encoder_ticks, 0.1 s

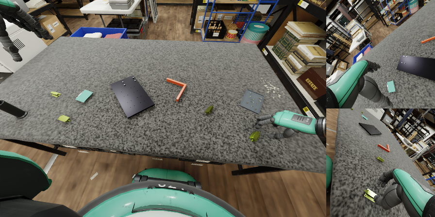R joints 51 108 -75 119 133 -30 -69, 352 -378 71, 4 4 -100, 67 74 5, 32, tips 15 23 124, 23 70 126, 6 71 125, -9 40 66, -21 39 59. L joints 21 71 27 117 75 -99 17, 426 417 346, 0 0 -100, -100 0 0, 96, tips 15 12 123, 21 -106 124, 4 -106 125, -13 -107 122, -28 -104 102. Torso joints 231. Base. Camera 136 8 509, 55 7 -83, 10 -99 -1
2624,3281,1197,3400,3567,1707,1258,32,15,23,124,23,70,126,6,71,125,-9,40,66,-21,39,59,2290,2855,2355,3376,2903,917,2244,96,15,12,123,21,-106,124,4,-106,125,-13,-107,122,-28,-104,102,231,0,0,2048

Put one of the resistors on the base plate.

2616,3248,1182,3370,3564,1720,1245,32,15,23,125,23,70,126,6,71,125,-9,40,66,-21,39,59,2290,2855,2354,3376,2904,918,2245,96,15,12,123,21,-106,124,4,-106,125,-13,-107,122,-28,-104,102,231,0,0,2048
